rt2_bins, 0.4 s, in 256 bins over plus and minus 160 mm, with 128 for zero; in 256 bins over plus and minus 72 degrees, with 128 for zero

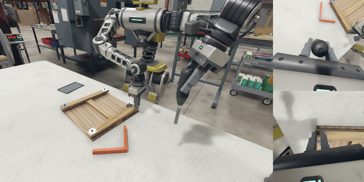R 325 170 46, 0 0 -100, 99 13 0, 12. L 475 426 304, 24 -35 -91, -82 -57 1, 36. Base. Camera 857 522 481, -73 -49 -48, -58 82 4

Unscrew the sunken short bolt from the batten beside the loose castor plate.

0 127 128 129 129 127 43 227 128 128 128 128 128 128 197 128 128 128
